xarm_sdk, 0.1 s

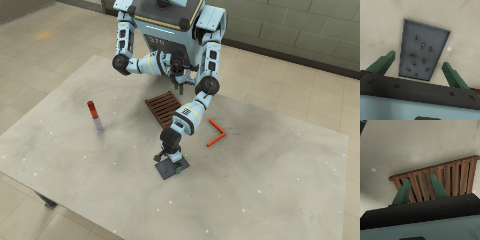R 251 157 108, 3 6 -100, 56 82 7, 46. L 655 316 32, 0 0 -100, -53 -85 0, 110. Base. Camera 1220 634 1118, -58 -28 -76, -44 90 0
right.set_servo_cartesian([250.8, 156.6, 108.1, 176.2, -0.2, 145.5])
right.set_gripper_position(354)
left.set_servo_cartesian([654.8, 316.4, 31.7, -179.8, 0.0, -32.3])
left.set_gripper_position(848)
base.move(0.0, 0.0, 0.0)

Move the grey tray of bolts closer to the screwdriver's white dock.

right.set_servo_cartesian([250.5, 156.8, 108.1, 176.2, -0.2, 145.6])
left.set_servo_cartesian([654.7, 316.4, 19.7, -179.8, 0.0, -32.2])
base.move(0.0, -0.1, 0.0)
